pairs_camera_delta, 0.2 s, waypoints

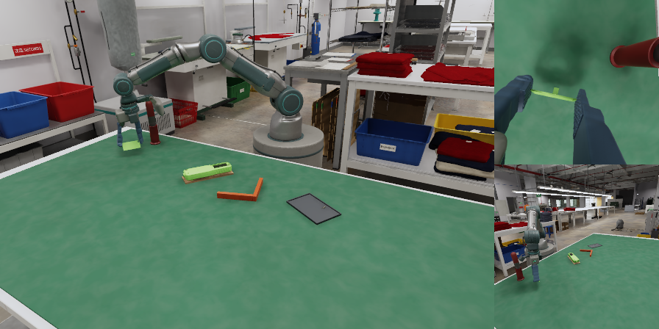R -463 -103 1479, 8 85 52, 90 -29 32, 70. Base. Camera 588, -2 -90 -43

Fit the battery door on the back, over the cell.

position x=+14 y=+3 z=-7 rotation rx=+2.8 ry=+6.3 rz=+4.1 grip=-3
